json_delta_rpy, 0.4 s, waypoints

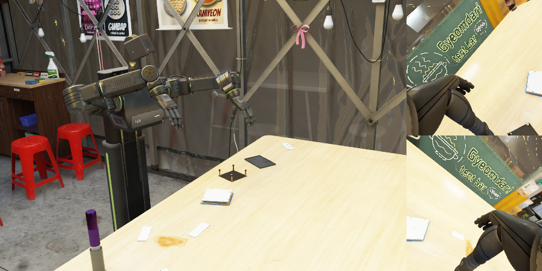R 535 -191 367, 0 0 -100, 100 0 0, 81, tips 13 -10 103, 18 89 104, 3 89 105, -11 90 102, -24 88 86. L 554 190 282, 0 0 -100, -100 0 0, 81, tips 13 10 103, 18 -89 104, 3 -90 105, -11 -90 102, -24 -88 86. Base. Camera 1775 -1215 837, -69 66 -31, 70 71 -5

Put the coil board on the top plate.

{"right": {"position": {"x": -0.1, "y": -1.9, "z": -0.7}}, "left": {"position": {"x": 0.2, "y": -1.9, "z": 0.2}}, "base": {"forward": -9.1, "left": -84.3, "turn_left": 9.1}}
